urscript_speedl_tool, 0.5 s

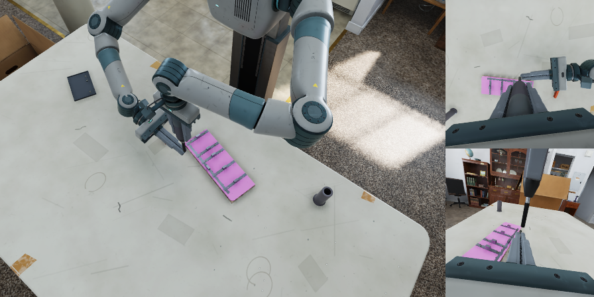R -120 941 491, 77 26 -58, -60 -1 -80, 2. L -107 796 478, 0 100 1, -80 0 60, 37. Base. Camera 1056, 3 88 47, 100 -3 0

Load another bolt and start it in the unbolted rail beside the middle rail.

speedl(in_tool([0.002, 0.002, 0.004, 0.00, 0.00, 0.00]), a=5) # right
rq_move(255) # right
speedl(in_tool([0.000, 0.000, 0.000, 0.00, 0.00, 0.00]), a=5) # left
rq_move(254) # left
set_base([0.000, 0.000, 0.000])
